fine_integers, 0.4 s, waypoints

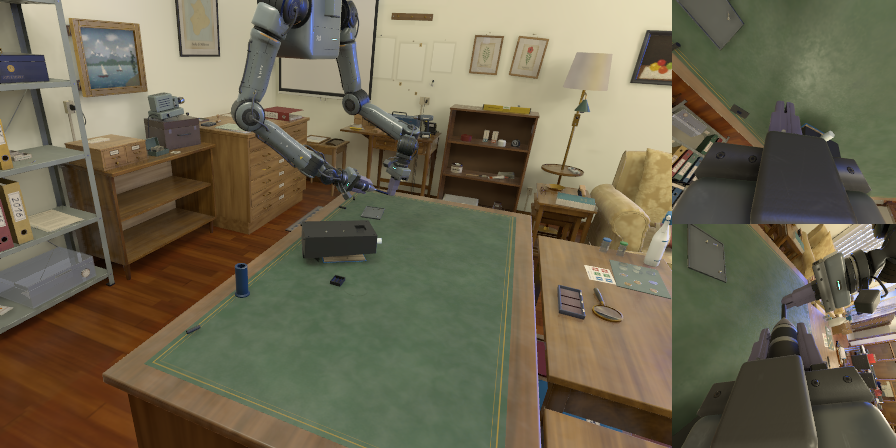R 250 72 236, 51 77 -38, 53 6 85, 37. L 330 187 191, -20 -5 -98, 79 -60 -13, 2. Base. Camera 742 -1447 750, -34 85 -40, 92 39 5
25019,7207,23552,12254,22160,16982,3682,33004,18683,19126,-27488,-13867,3058,187,0,0,0

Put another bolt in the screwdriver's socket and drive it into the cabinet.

25140,7313,23572,12249,22166,16990,2729,32895,18593,19038,-27554,-13891,3124,1687,-4,-17,1
